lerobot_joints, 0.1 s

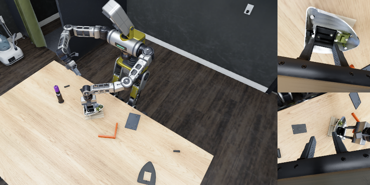R joints 88 60 -87 101 119 -74 -134, 430 -184 1004, -8 56 -82, 18 82 54, 44. L joints 73 5 -78 53 70 -87 95, 547 34 858, 0 0 -100, -75 66 0, 48. Torso joints 419. Base. Camera 1165 852 2222, -55 -34 -76, -58 82 5
{"right_j1.pos": 88.4, "right_j2.pos": 60.4, "right_j3.pos": -87.3, "right_j4.pos": 100.7, "right_j5.pos": 119.2, "right_j6.pos": -73.9, "right_j7.pos": -134.4, "right_grip.pos": 40, "left_j1.pos": 72.5, "left_j2.pos": 5.1, "left_j3.pos": -78.4, "left_j4.pos": 52.9, "left_j5.pos": 70.0, "left_j6.pos": -87.4, "left_j7.pos": 95.1, "left_grip.pos": 44, "t1.pos": 419.1, "forward.pos": 0.0, "left.pos": 0.0, "turn_left.pos": 0.0}

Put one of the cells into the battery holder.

{"right_j1.pos": 88.4, "right_j2.pos": 60.4, "right_j3.pos": -87.3, "right_j4.pos": 100.7, "right_j5.pos": 119.2, "right_j6.pos": -73.9, "right_j7.pos": -134.3, "right_grip.pos": 40, "left_j1.pos": 72.3, "left_j2.pos": 5.6, "left_j3.pos": -78.2, "left_j4.pos": 53.6, "left_j5.pos": 69.9, "left_j6.pos": -86.9, "left_j7.pos": 95.3, "left_grip.pos": 41, "t1.pos": 419.1, "forward.pos": 0.0, "left.pos": 0.1, "turn_left.pos": 0.0}
